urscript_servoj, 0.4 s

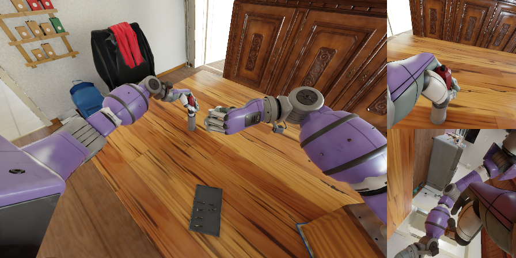R joints 85 17 -60 80 130 -68 -154, 468 152 276, 20 95 -23, -98 21 0, 2, tips 18 34 107, 18 59 108, 6 43 74, -10 41 66. L joints 66 43 -28 64 88 -51 7, 643 279 127, 6 -67 -74, -100 -8 0, 0, tips 14 -41 121, 24 -47 124, 6 -54 124, -10 -44 59. Torso joints 432. Base. Head 28 46. Camera 158 37 556, 62 32 -72, 46 -89 0
servoj([1.4806, 0.2910, -1.0418, 1.3898, 2.2607, -1.1895, -2.6830]) # right
rq_move(250) # right
set_thumb([0.018, 0.034, 0.107]) # right
set_index([0.018, 0.059, 0.108]) # right
set_middle([0.006, 0.043, 0.074]) # right
set_ring([-0.010, 0.041, 0.066]) # right
servoj([1.1472, 0.7456, -0.4939, 1.1135, 1.5286, -0.8939, 0.1220]) # left
rq_move(255) # left
set_thumb([0.014, -0.041, 0.121]) # left
set_index([0.024, -0.047, 0.124]) # left
set_middle([0.006, -0.054, 0.124]) # left
set_ring([-0.010, -0.044, 0.059]) # left
set_torso([0.432])
set_base([0.000, 0.000, 0.0000])
set_head([0.4808, 0.7973])

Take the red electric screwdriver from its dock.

servoj([1.4804, 0.2914, -1.0420, 1.3915, 2.2604, -1.1886, -2.6822]) # right
servoj([1.1528, 0.7581, -0.4954, 1.1313, 1.5195, -0.9025, 0.1444]) # left
set_thumb([0.018, -0.068, 0.108]) # left
set_index([0.019, -0.034, 0.117]) # left
set_middle([0.005, -0.039, 0.115]) # left
set_ring([-0.010, -0.044, 0.057]) # left
set_base([0.000, 0.000, -0.0002])
